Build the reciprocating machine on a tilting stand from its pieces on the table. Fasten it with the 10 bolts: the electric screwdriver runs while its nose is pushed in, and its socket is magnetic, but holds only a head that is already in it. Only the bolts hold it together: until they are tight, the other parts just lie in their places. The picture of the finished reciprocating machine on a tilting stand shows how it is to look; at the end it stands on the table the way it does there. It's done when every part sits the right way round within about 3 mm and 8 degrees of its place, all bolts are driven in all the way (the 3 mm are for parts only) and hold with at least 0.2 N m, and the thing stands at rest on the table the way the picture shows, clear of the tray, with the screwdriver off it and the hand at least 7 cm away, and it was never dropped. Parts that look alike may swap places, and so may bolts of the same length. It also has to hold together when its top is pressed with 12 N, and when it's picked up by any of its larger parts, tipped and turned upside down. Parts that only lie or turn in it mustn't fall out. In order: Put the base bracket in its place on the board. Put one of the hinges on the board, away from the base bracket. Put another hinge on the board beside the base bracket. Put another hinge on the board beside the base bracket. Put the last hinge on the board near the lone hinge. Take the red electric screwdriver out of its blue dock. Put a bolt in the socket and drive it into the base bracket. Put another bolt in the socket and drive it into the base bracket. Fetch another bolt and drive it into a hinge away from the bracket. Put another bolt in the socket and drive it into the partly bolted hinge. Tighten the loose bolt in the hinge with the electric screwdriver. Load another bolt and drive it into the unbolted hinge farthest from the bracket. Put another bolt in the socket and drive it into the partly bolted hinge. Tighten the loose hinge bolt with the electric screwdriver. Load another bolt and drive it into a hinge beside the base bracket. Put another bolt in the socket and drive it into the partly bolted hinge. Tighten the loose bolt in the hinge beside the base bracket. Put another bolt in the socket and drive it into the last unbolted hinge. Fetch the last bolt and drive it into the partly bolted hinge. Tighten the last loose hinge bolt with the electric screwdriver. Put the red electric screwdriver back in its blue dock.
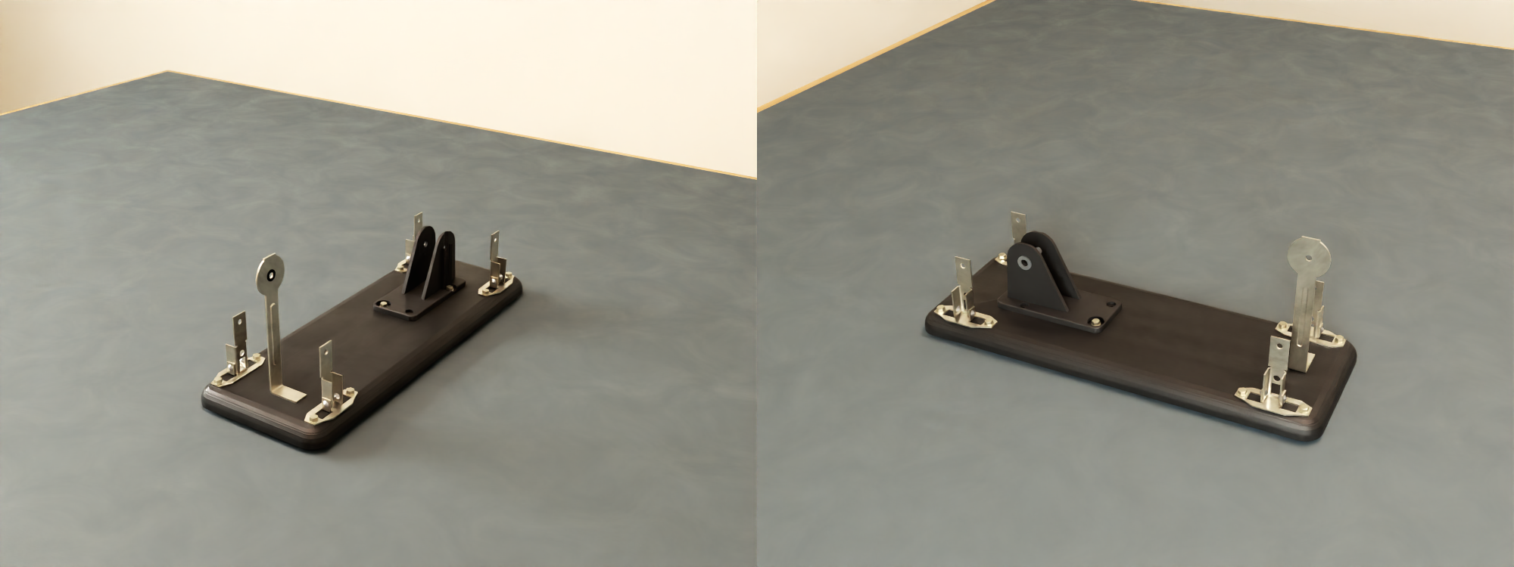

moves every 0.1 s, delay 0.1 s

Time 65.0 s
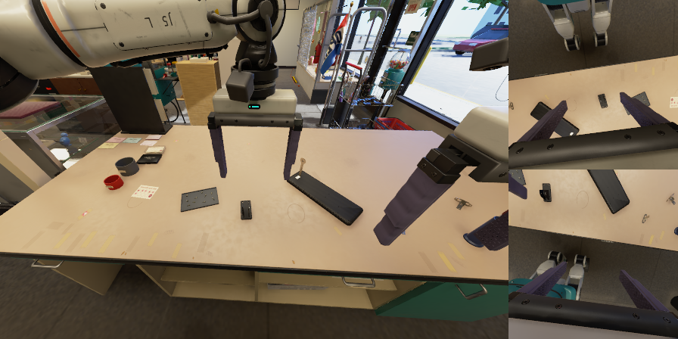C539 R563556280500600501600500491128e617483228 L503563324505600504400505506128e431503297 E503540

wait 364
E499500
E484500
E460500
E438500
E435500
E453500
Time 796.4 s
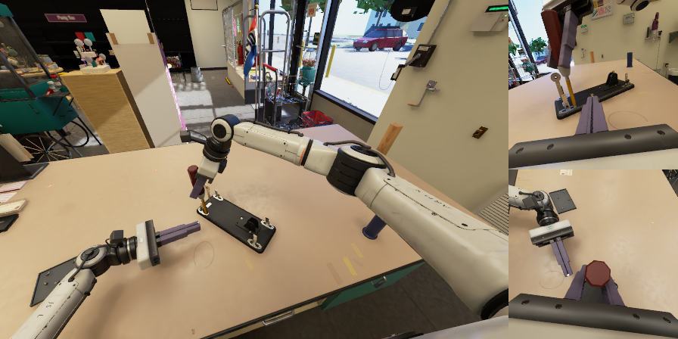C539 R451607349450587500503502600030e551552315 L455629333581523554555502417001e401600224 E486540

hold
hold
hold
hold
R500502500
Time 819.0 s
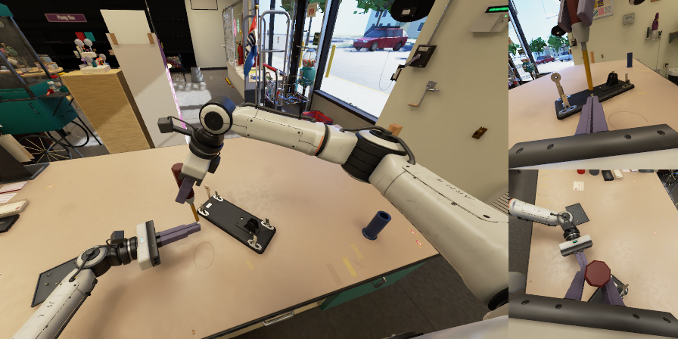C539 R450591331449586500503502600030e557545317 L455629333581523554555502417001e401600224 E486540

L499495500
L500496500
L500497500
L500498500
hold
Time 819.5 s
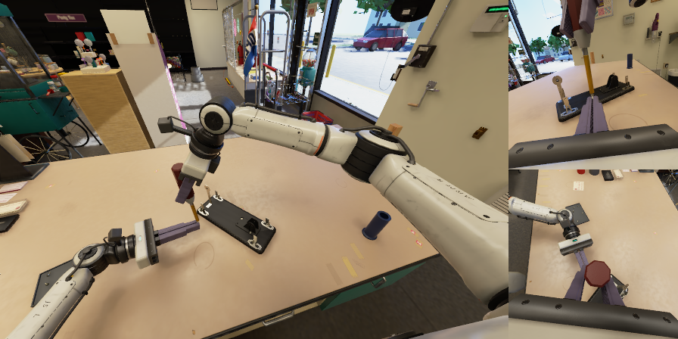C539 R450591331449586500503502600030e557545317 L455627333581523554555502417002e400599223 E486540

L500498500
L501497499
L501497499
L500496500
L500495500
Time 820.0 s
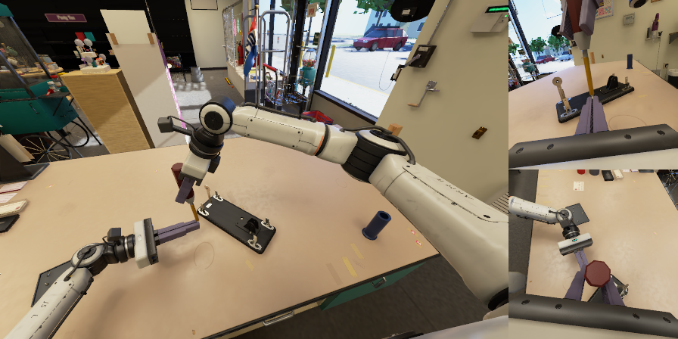C539 R450591331449586500503502600030e557545317 L455626333581524554555502417002e400599223 E486540

L500493500
L500493500
L500493501
L501493501502501498500
L501495500503500496500
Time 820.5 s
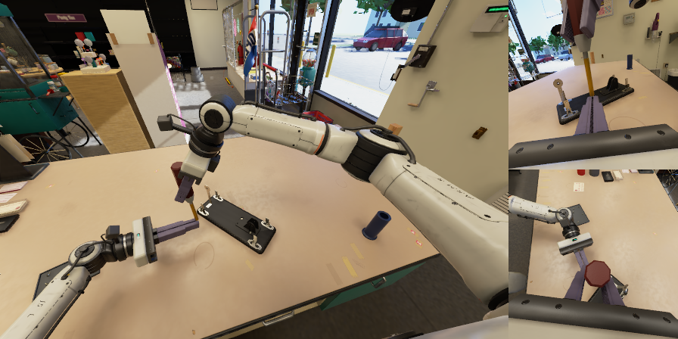C539 R450590331449586500503502600030e557544317 L455624333581524554555502417002e399598223 E486540

L501496500503500494500
L501497501504500494500
L502498501504500494500
L501497501504500494500
L501498500503500495500
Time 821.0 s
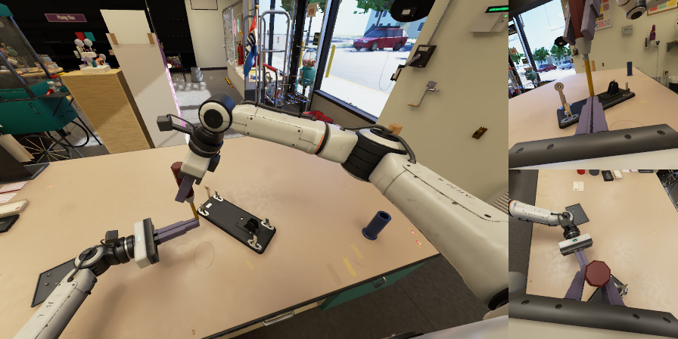C539 R450590331449586500503501600030e557544317 L455623333583513555555502416002e403601224 E486540

hold
L500499500
L500500500
L500502500
L501503500
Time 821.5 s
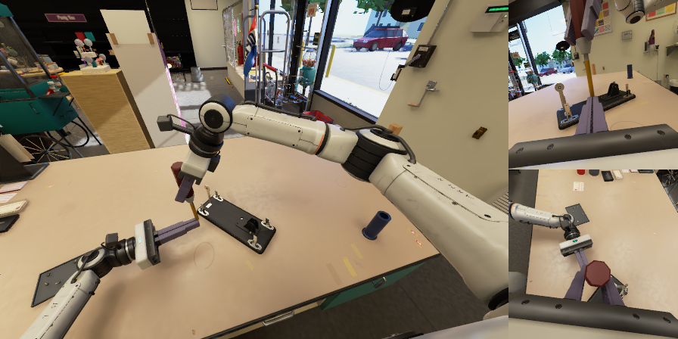C539 R450590331449586500503502600030e557544317 L455624333583510555555502416002e404602224 E486540

L500502500
hold
hold
hold
hold
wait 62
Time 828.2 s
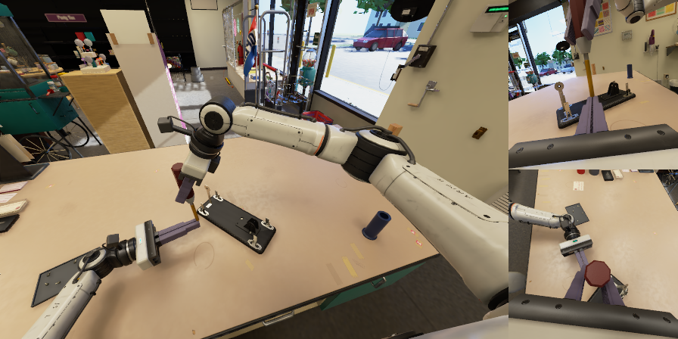C539 R450591331449586500503501600030e557545317 L455624333583510555555502416002e405602224 E486540

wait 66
L500500500500500500515
L500500500500500500514
hold
hold
hold
hold
R501493502 L496503497
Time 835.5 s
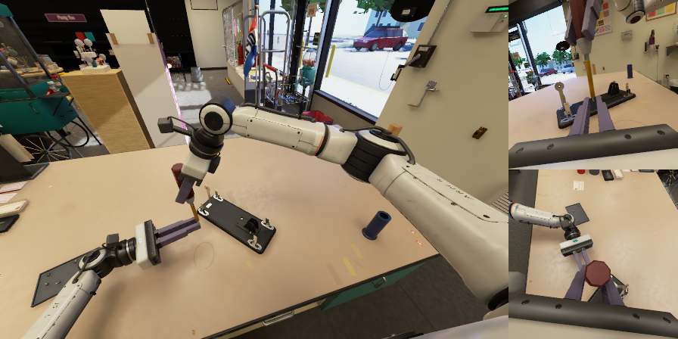C539 R450591331449586500503502600030e557545317 L455624334583510555555502416016e405602224 E486540

R502484506 L487508493499500501500
R506483517 L476510488497501506493
R511493533 L466508484494502515500
R516503544 L460506483492503522500
R517507547 L457505483491503525500
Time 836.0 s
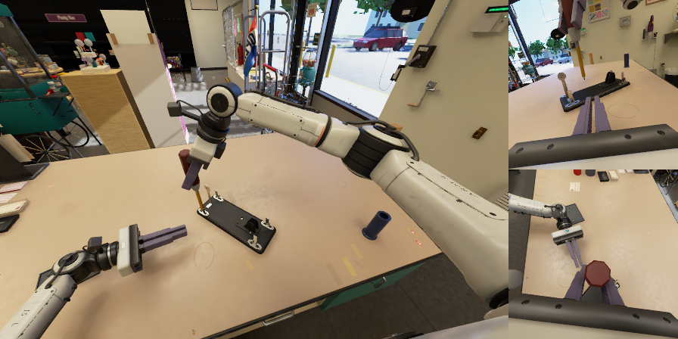C539 R454586342449586499503502600030e557543317 L443628327581526552553505415007e398598221 E486540

R517506547 L456505483490503525500
R516505545 L456503482490503524500
R512510537 L456503482490503524500
R507520524 L455502481490503525500
R504526512 L455502481490503525500
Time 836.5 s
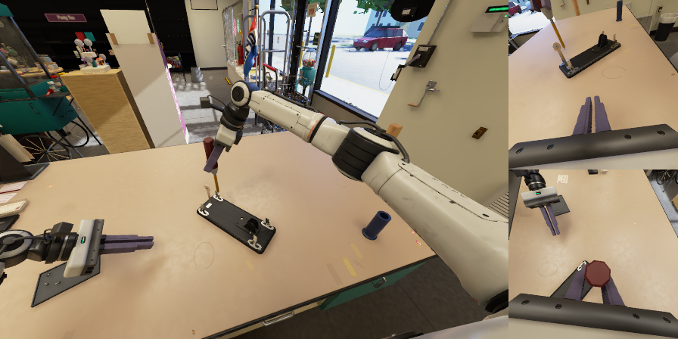C539 R462592365449586499502503600030e552543317 L417630317560570539544512411007e380579217 E486540

R502525503 L455501482490503525500
R501519500 L454500482490503525500
R500512500 L452499482490503525500
R500505500 L452499482490503524500
R500502499 L452498482490503524500
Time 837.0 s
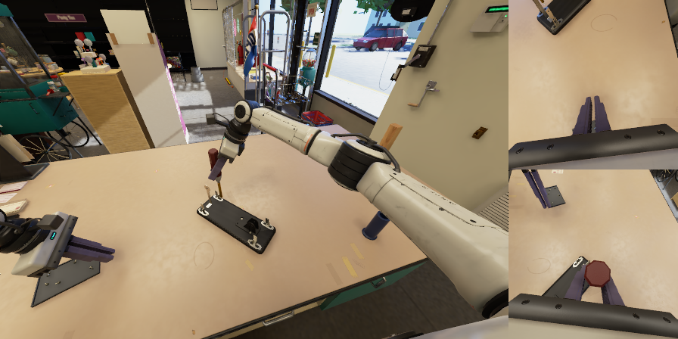C539 R463603367449586500503502600030e551549316 L390630307521596521533513407007e373566218 E486540

L453498481490503525500
L454497481490503525500
L455497482490503524500
L456497483491503523500
L464502487492502520500
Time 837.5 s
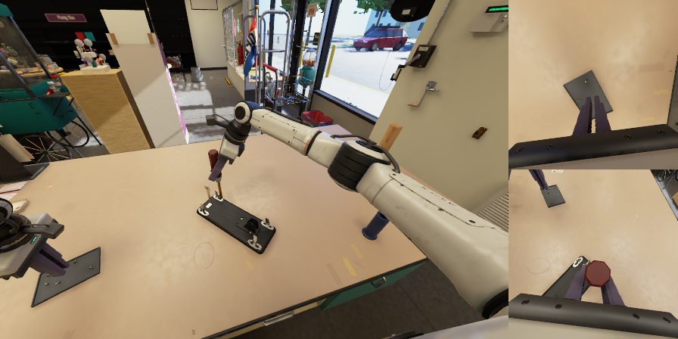C539 R463604367449586500503502600030e552550316 L363627296476597502523508403007e372561221 E486540

L476511491494501514500
L488516495497501507500
L495516498499501503500
L499511499
hold
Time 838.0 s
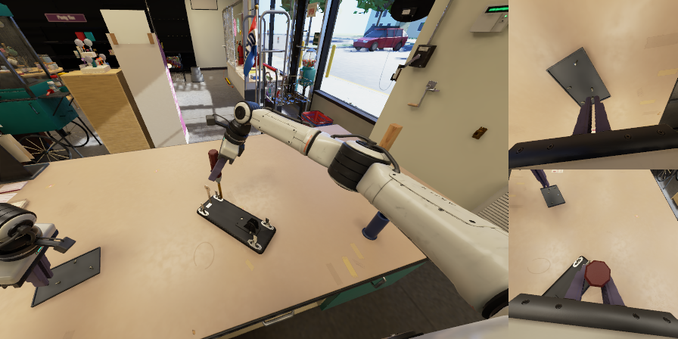C539 R463604367449586500503502600030e552550316 L354633293458591495520504402007e373563223 E486540

L500501500
hold
hold
hold
hold
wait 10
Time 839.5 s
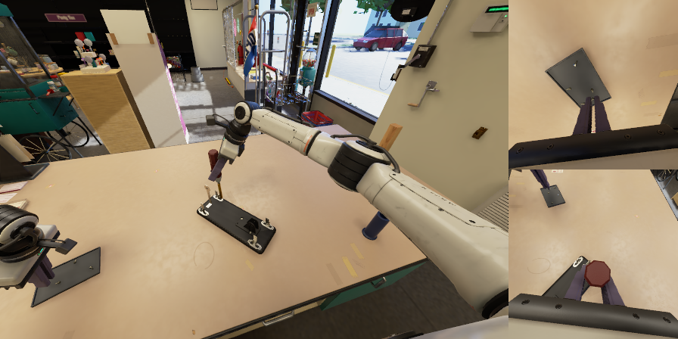C539 R463604367449586500503502600030e552550316 L354634293458591496520504402007e373563223 E486540

hold
hold
hold
hold
hold
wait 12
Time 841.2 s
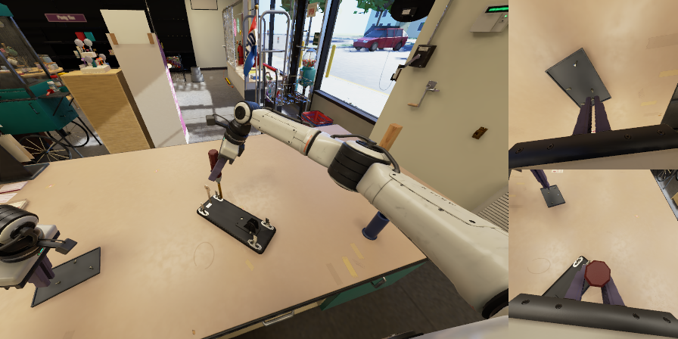C539 R463604367449586500503502600030e552550316 L354634293458591496520504402007e373563223 E486540

hold
hold
hold
hold
hold
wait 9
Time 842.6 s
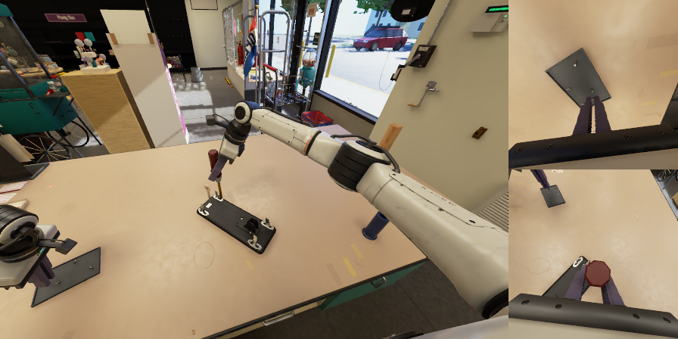C539 R463604367449586500503502600030e552550316 L354634293458591496520504402007e373563223 E486540

hold
hold
hold
hold
hold
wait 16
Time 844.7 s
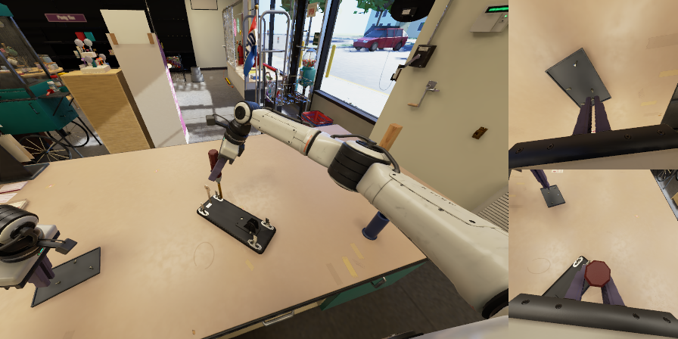C539 R463604367449586500503502600030e552550316 L354634293458591496520504402007e373563223 E486540

hold
hold
hold
hold
hold
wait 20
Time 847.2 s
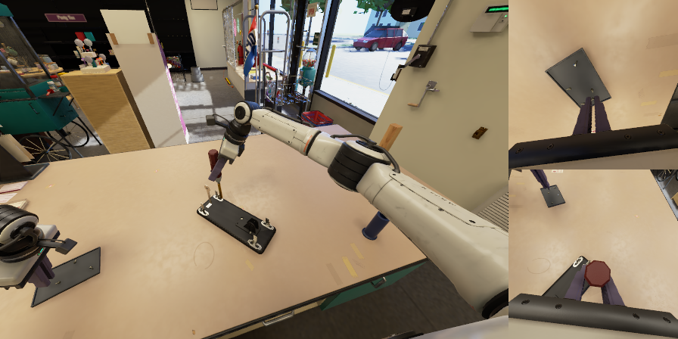C539 R463604367449586500503502600030e552550316 L354634293458591496520504402007e373563223 E486540

hold
hold
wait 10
R500500501 L500503500
R501502501 L500507500500499500500
R501502500 L499509500
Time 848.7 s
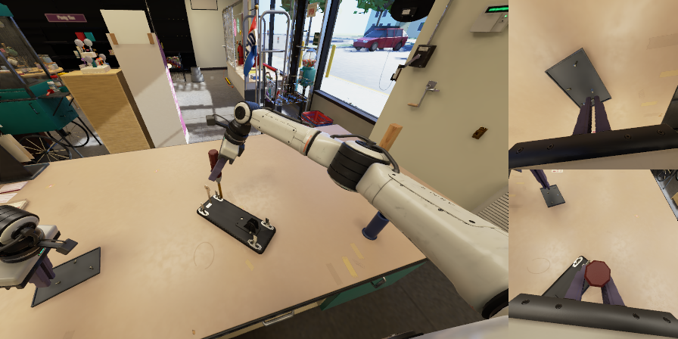C539 R463604367449586500503502600030e551550316 L354635293458591496520504402007e373563223 E486540

R501502500 L499509500500499500500
R500501500 L500507500
R500501500 L501504500
L501502500
L501502500
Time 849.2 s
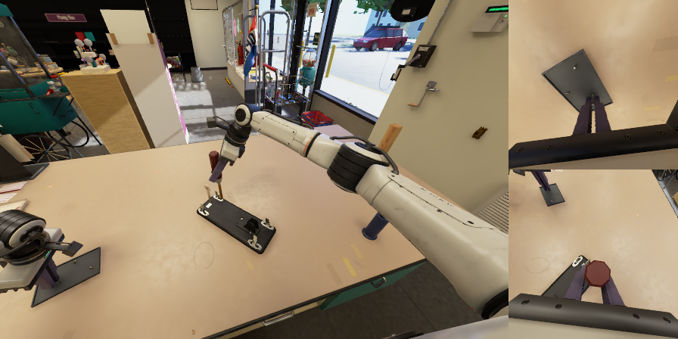C539 R463605367449586500503502600030e551550316 L354638293459591495521504402007e374565224 E486540

R500499500 L500503500
L500503500
R500499499 L500502499
L500502499500500500503
L500502500500500500503
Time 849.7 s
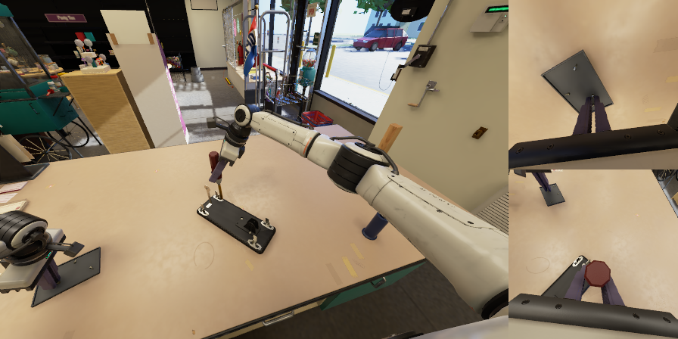C539 R463606367449586500503502600030e551551316 L354639293458591495521504402007e374565224 E486540

L500502500500500500493
hold
hold
R500500501
hold
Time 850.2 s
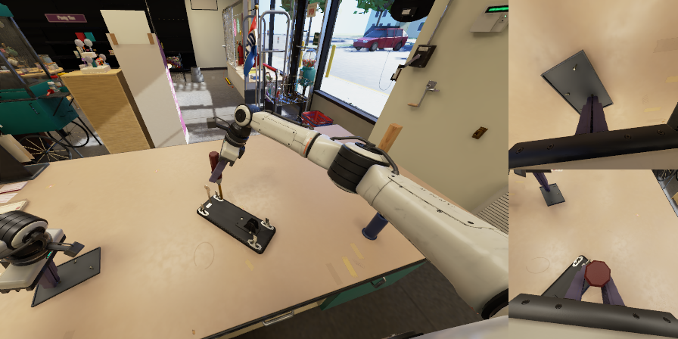C539 R463606367449586500503502600030e551551316 L354639293458591495521504402001e374565224 E486540

R500501500
R499501500
R500501501
R500501500
hold
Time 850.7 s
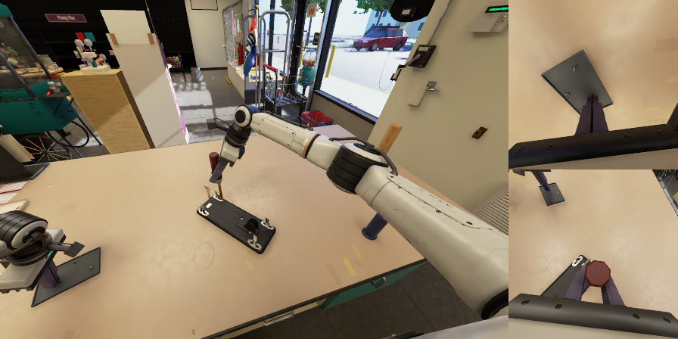C539 R463606367449586500503502600030e551551316 L354639293458591495521504402001e374565224 E486540

hold
hold
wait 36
L500500500
R500502501 L501490500500500499500
L505480502501500497500
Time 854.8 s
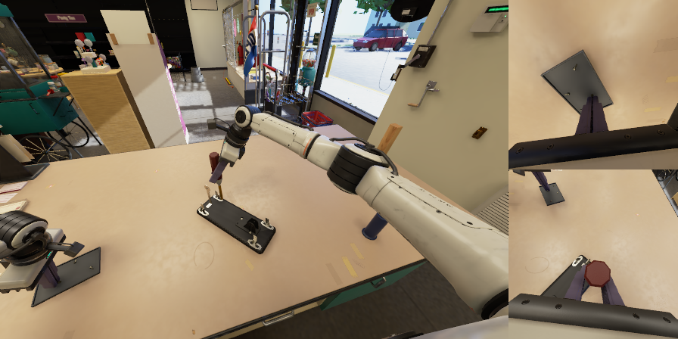C539 R463606367449586500503502600030e551551316 L354639293458591495521504402001e374565224 E486540

R500503501 L522482509502500491500
R500504501 L541491517504500484500
R500505501 L549498520505499480500
R500505501 L549500520505499479500e505510507
Re500499500 L550501520505500479500
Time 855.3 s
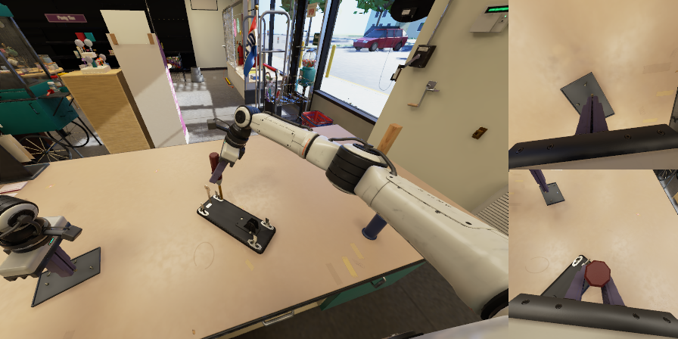C539 R463607367449586500503502600030e551551316 L369633299479598500523505403001e374564226 E486540

L551501520505500479500
R499503500 L551500520506500479500
L551499520506499479500
R499504499 L551498519505499480500e509517507
R500504500 L550497520505500480500
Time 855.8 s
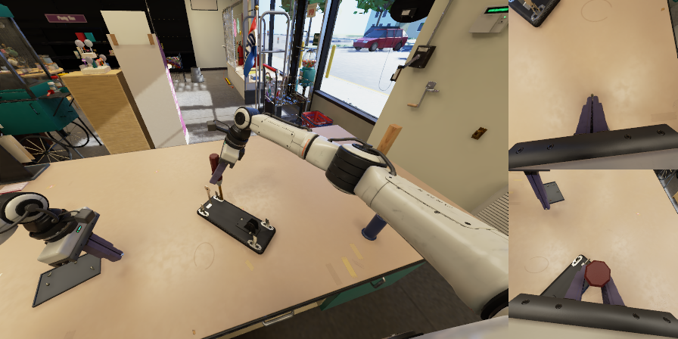C539 R463608367450586500503502600030e550551316 L398634310519598511526506404001e377571230 E486540

L550497520506500479500
L550496521506500479500
L549496520505499480500
L548496520505499480500
L546496520506500480500
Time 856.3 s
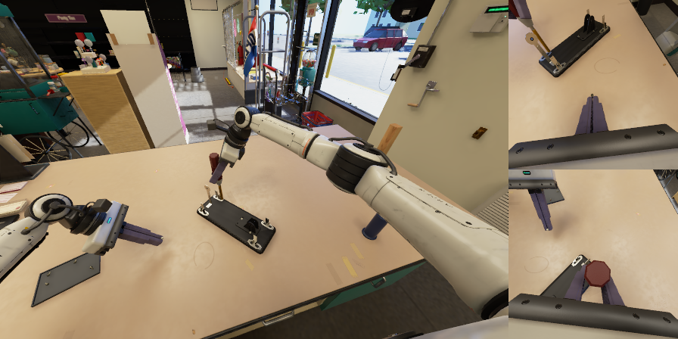C539 R463607367450586500503502600030e551551316 L427632322554582520528505404001e385580235 E486540

R499503501 L543495519505500482500
L536496516504499485500
L529498512503499488500
L520498508503499491500
L513498505502500494500
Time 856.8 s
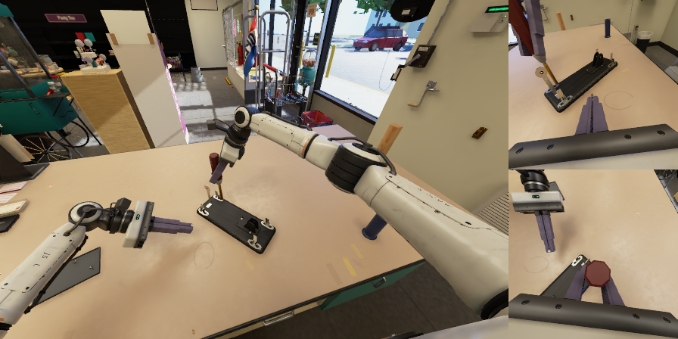C539 R463607367450586500503502600030e550551316 L448630330576560526530503405001e395589240 E486540

L507500503501500497500
hold
hold
hold
hold
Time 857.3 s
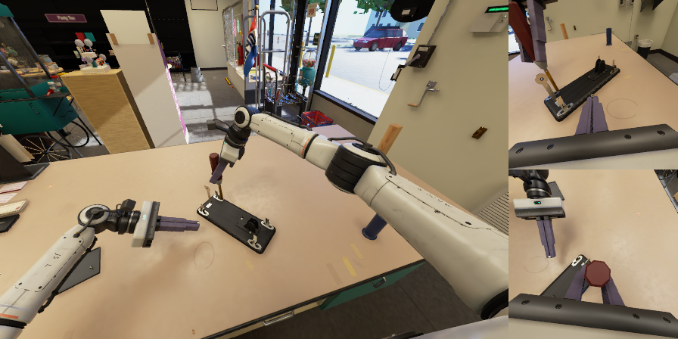C539 R463607367450586500503502600030e550551316 L453630333580553528531504405001e397590240 E486540

hold
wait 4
R500502500
R500500500
R500500500
R500500500
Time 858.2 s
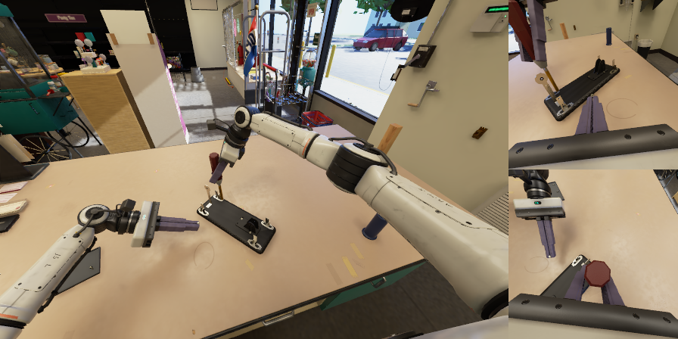C539 R463607367450586500503502600030e551551316 L453630333580554528531504405001e397590240 E486540

hold
hold
hold
hold
hold
R500500500
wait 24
R500499500
R500498500
R500496500
R500495500
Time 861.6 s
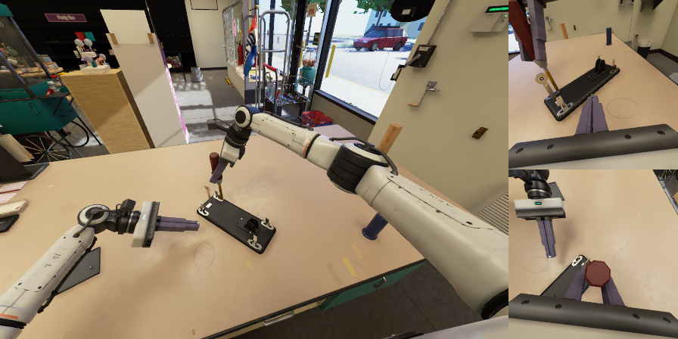C539 R463607367449586500503502600030e551551315 L453630332580554528531503405001e397590240 E486540

R500493500
R500492500
R500494500
R500496500
hold
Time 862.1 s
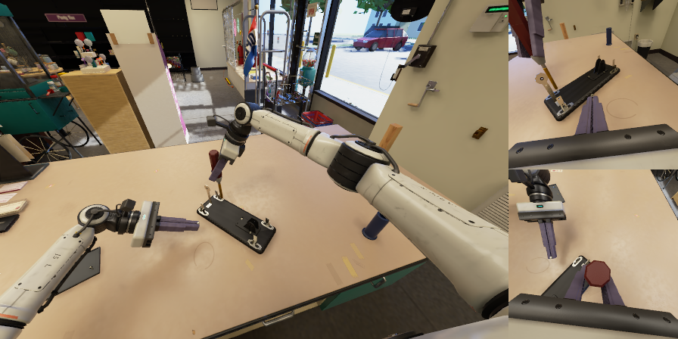C539 R463604367449586500503502600030e551550316 L453630332580554528531503405001e397590240 E486540

hold
hold
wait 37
R500493500
R500481500
R499471495500501500500e504484503
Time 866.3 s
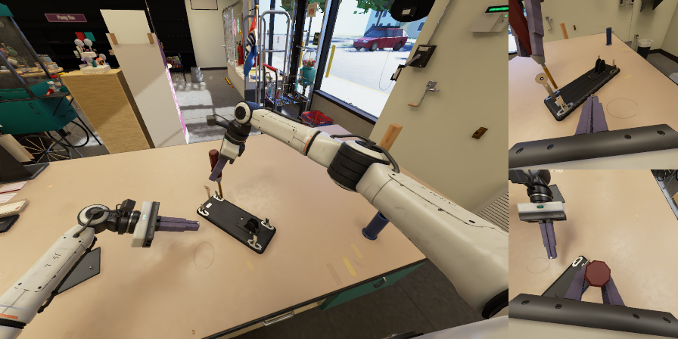C539 R463604367449586500503502600030e551549316 L453630332580554528531503405001e397590240 E486540

R495467487500503500500
R491471477500505500500
R488481466499507500500
R486488459499508500500
R485490457500509500500
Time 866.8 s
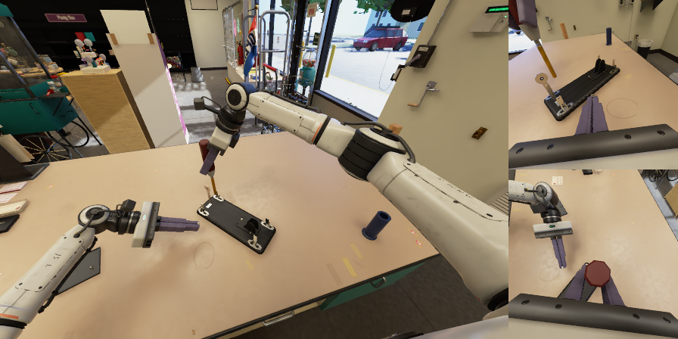C539 R459589357450586504511502599030e556544317 L453630332580554528531503405001e397590240 E486540

R484489457500509500500e502492501
R486490460499508500500 Le502502500
R489497466499506500500
R492506476499504501500
R496514487499503500500 L500501500
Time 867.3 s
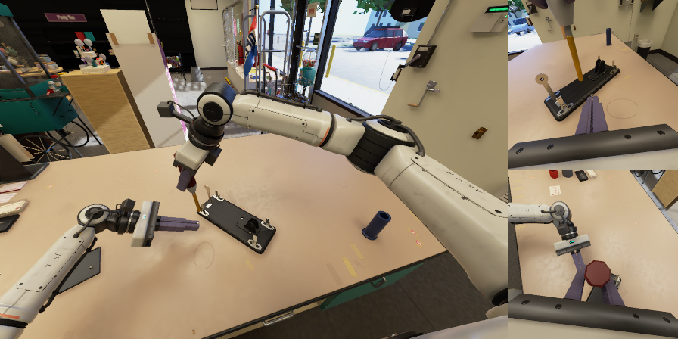C539 R451585335451586513526501596030e558540317 L453630333580553528531503405001e398591240 E486540

R499512496
R500508499
hold
R500500501
hold
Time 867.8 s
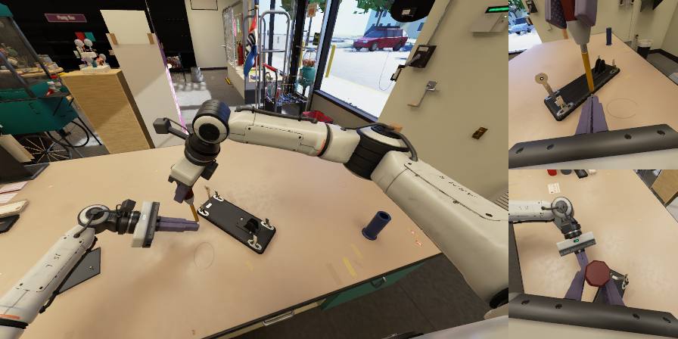C539 R450591332451586513529502596030e557543317 L453630332580554528531503405001e398591240 E486540

hold
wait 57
L500499500500500500508
L500497500
L500494500
L500494500
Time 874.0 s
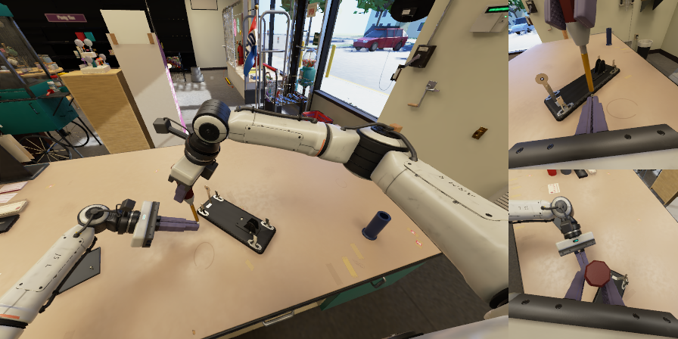C539 R450591332451586513529502596030e557543317 L453629332580554528531503405001e398591240 E486540

L500495499
L500496499
hold
L500498500
L500498500
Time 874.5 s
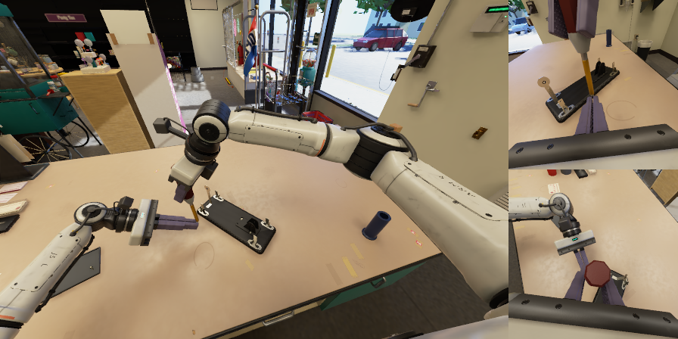C539 R450591332451586513529502596030e557543317 L453627332580554528531503405002e397590240 E486540

L500497500
L500497500
L500496500
L500495500
L501493500
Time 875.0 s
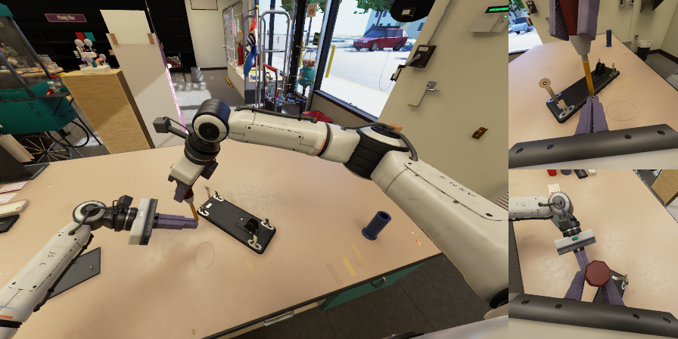C539 R450590332451586513529502596030e557543317 L453626332580554528531503405002e396590240 E486540

R501502500500500500500 L501492500
L501494501501500496500
L501497501502500491500
L502497501503500489500
L502497501504500490500
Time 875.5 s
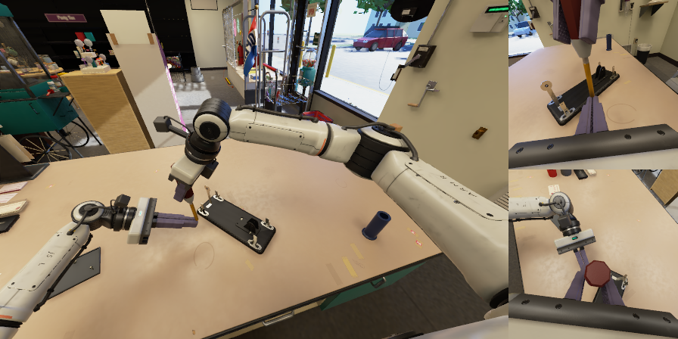C539 R450590332450586513529502596030e557543317 L453624332581551528531503405002e397590240 E486540

L502497500503500490500
L502498500503500489500
L502498501503500489500
L502497501503500490500
L502497500503500490500
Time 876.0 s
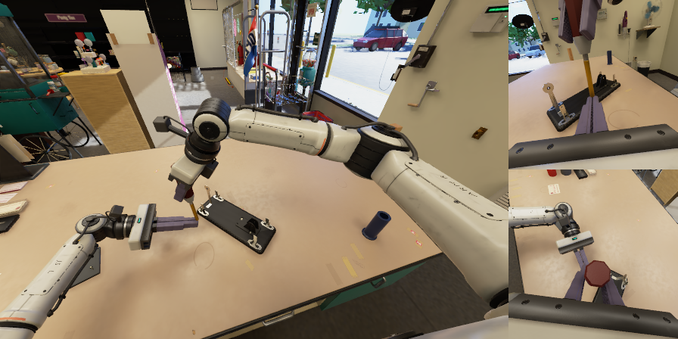C539 R450590332451586513529502596030e557543317 L455624333590533530531502405002e402594240 E486540

L502497500503500489500
L502497500503500489500
L502498500503500490500
L501498500502500493500
hold
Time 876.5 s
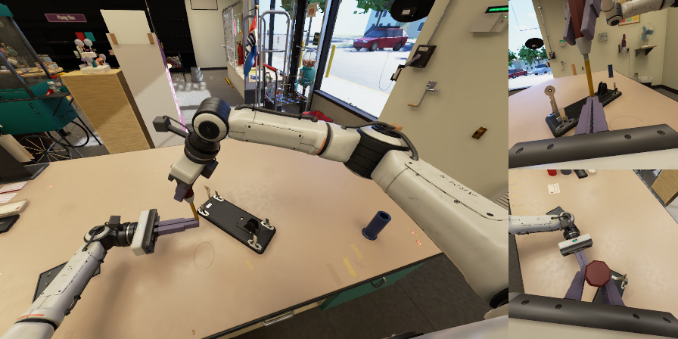C539 R450590332451586513529502596030e557542317 L456624333594512532532502405002e407596242 E486540

hold
L501500500
L500502500
L500503499
hold
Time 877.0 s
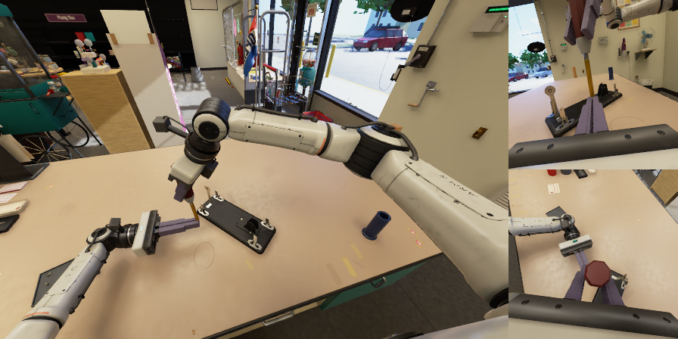C539 R450590332451586513529502596030e557543317 L456624333594510532532501405002e408596243 E486540

hold
L500500500
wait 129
L500500500500500500514
hold
hold
hold
